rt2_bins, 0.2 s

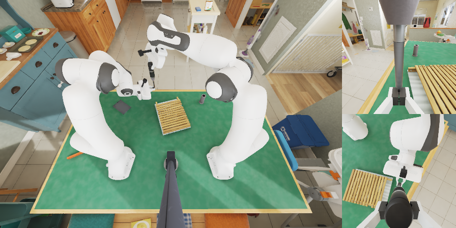R 591 137 1144, -23 41 -88, 87 50 0, 36. L 587 151 918, 26 -96 -14, -97 -26 0, 1. Head 0 60. Camera -93 0 1656, 50 0 -87, 0 -100 0

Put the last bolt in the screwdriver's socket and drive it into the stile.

0 128 128 128 128 128 128 171 128 128 128 128 128 128 255 128 128
